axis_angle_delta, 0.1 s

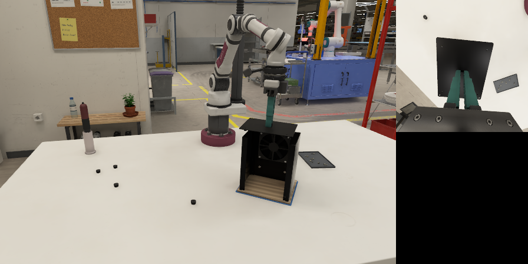R 454 37 234, -1 -1 -100, -80 60 0, 7. Camera 1206 -345 497, -92 19 -34, 20 98 -1

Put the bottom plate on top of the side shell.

position: 0.9 0.8 -0.9; rotation: 0.40 -0.60 -0.69 1.0; gripper: 0.0
